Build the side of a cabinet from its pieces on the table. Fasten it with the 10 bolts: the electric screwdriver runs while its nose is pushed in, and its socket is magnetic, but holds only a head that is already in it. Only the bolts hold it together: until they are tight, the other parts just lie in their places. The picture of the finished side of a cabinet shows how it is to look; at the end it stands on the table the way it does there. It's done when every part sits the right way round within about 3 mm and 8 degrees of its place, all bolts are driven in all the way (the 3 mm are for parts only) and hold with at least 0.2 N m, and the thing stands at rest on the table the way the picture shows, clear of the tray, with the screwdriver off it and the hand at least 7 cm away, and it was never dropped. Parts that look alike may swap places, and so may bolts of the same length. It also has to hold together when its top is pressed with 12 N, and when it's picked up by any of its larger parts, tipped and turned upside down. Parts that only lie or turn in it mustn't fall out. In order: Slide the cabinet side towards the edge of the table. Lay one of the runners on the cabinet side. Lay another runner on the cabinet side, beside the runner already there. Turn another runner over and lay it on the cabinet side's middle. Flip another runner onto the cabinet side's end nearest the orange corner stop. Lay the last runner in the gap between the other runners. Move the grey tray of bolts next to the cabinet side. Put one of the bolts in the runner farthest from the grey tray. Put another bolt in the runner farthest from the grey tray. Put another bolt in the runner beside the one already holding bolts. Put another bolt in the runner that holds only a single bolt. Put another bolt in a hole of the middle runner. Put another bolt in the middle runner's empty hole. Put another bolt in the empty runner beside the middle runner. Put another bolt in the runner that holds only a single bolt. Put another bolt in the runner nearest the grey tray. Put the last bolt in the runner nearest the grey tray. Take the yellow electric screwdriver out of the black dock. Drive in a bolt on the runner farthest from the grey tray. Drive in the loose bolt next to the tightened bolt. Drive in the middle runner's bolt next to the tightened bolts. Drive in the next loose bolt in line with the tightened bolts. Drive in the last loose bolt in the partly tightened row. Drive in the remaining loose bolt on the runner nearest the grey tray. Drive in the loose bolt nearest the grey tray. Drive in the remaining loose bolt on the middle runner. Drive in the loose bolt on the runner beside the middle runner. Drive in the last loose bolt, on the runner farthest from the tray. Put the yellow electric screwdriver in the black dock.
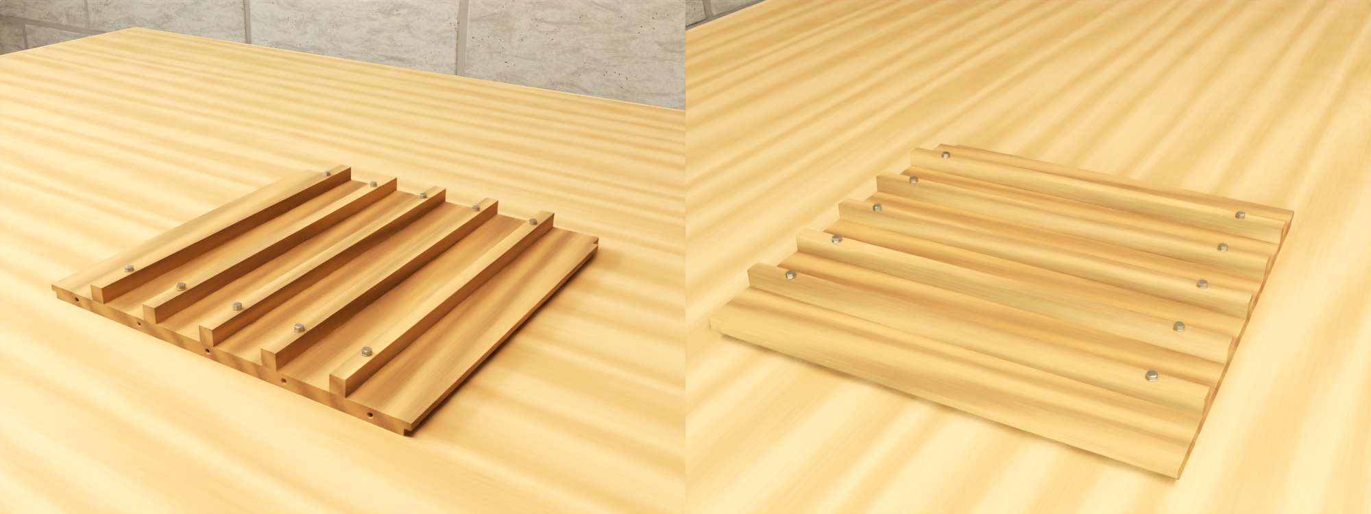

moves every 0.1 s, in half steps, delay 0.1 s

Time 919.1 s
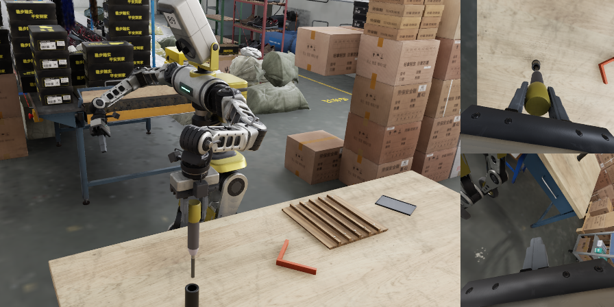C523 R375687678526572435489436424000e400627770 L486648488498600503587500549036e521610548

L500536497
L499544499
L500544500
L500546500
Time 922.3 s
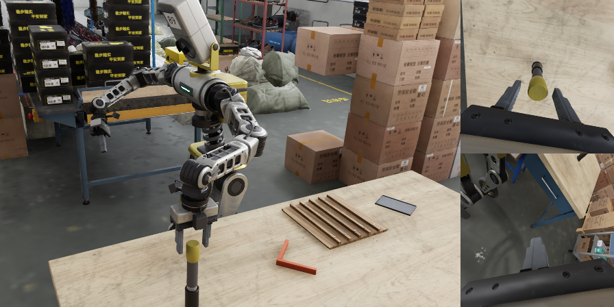C523 R375687678526572435489436424000e400627770 L485666487497600503587501549062e522615548

L500450500
L499462501
L497476503
L497488503
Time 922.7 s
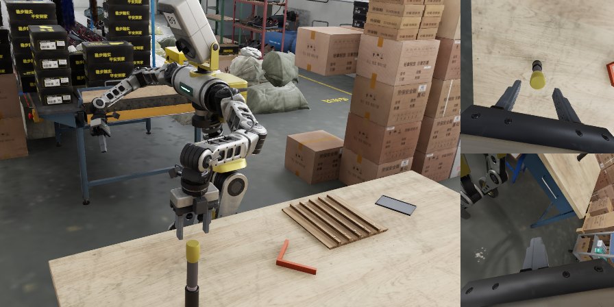C523 R375687678526572435489436424000e400627770 L485658487497600503587501549062e522614548

hold
hold
hold
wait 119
R500500500500500500540
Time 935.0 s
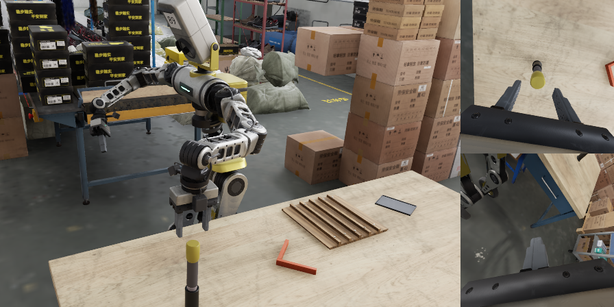C523 R375687678526572435489436424000e400627770 L485657488497600503587501549062e521613548

R500500500500500500540
R500500500500500500540
R500500500500500500520
hold
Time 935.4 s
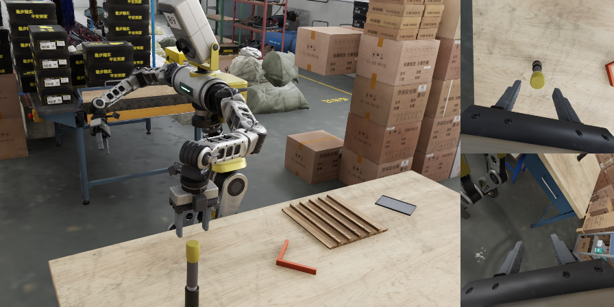C523 R375687678526572435489436424060e400627770 L485657488497600503587501549062e521613548

hold
hold
hold
hold
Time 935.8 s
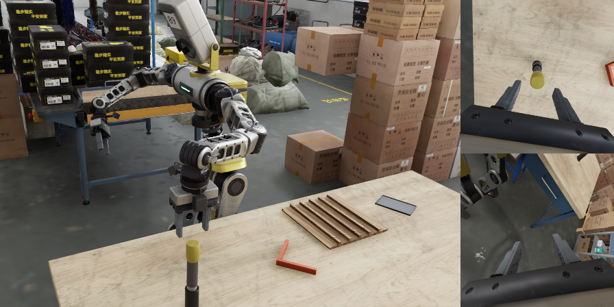C523 R375687678526572435489436424060e400627770 L485657488497600503587501549062e521613548

hold
hold
hold
hold
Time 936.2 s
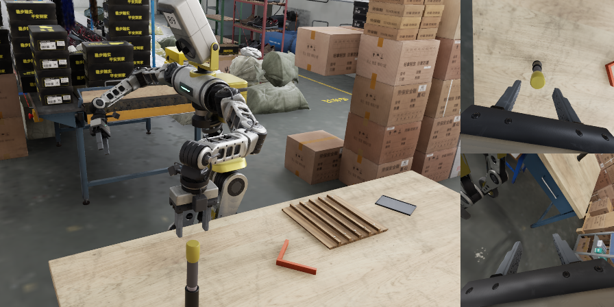C523 R375687678526572435489436424060e400627770 L485657488497600503587501549062e521613548

done
